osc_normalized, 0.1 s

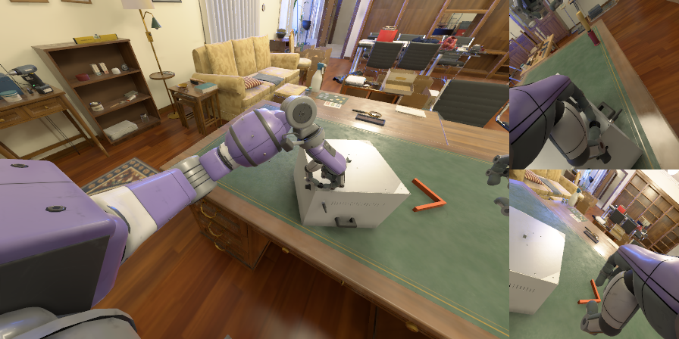R 545 -216 312, 20 0 -98, 96 18 20, 15, tips 17 26 107, 17 68 108, 7 43 74, -10 40 66. L 518 54 190, 0 0 -100, -18 98 0, 4, tips 18 -33 107, 19 -58 108, 6 -44 64, -10 -42 57. Base. Head 32 44. Camera 156 44 556, 61 39 -69, 54 -84 0

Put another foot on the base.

[0.000, 0.000, 0.000, 0.000, 0.000, 0.000, 0.69, 0.000, 0.000, 0.000, 0.000, 0.000, 0.000, 0.000, 0.000, 0.000, 0.000, 0.000, 0.000, 0.000, 0.000, 0.000, 0.000, 0.000, 0.000, 1.00, -0.007, 0.008, 0.007, -0.006, -0.017, 0.012, 0.000, 0.000, 0.000, 0.000, 0.000, 0.000, 0.000, 0.000, 0.000, 0.000, 0.000]
